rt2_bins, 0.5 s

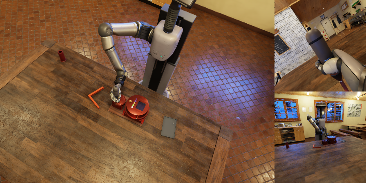R 535 -63 207, 57 81 -13, 82 -58 1, 0, tips 13 40 101, 17 45 104, 3 42 102, -10 39 99. Base. Camera 975 199 1168, -49 -17 -85, -48 87 10

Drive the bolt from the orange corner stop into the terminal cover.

0 131 129 141 128 128 128 254 128 128 128 128 128 128 128 128 128 128 128 128 128 128 128
